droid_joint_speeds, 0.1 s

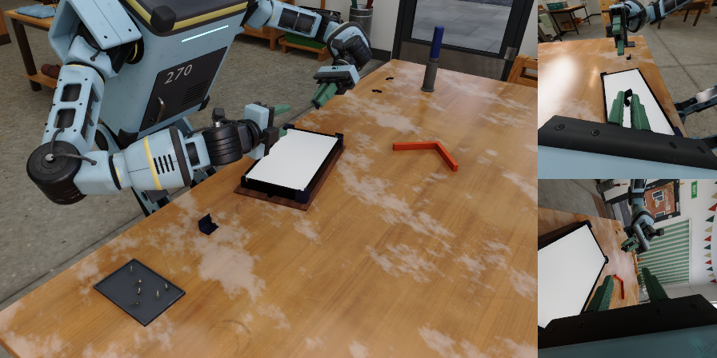R joints 76 51 -55 113 -48 41 -156, 457 -63 176, 0 99 -14, 4 14 99, 50. L joints 78 61 -56 118 124 -48 103, 439 125 152, 0 -92 -39, -96 11 -27, 12. Torso joints 355. Base. Camera 1005 -856 645, -50 67 -55, 80 59 0

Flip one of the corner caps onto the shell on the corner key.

[-0.42, -0.25, 0.36, 0.04, -0.01, -0.05, -0.27, 0.57, -0.06, -0.39, -0.07, -0.10, 0.32, 0.38, 0.12, 0.90, 0.000, 0.000, 0.000, 0.00]
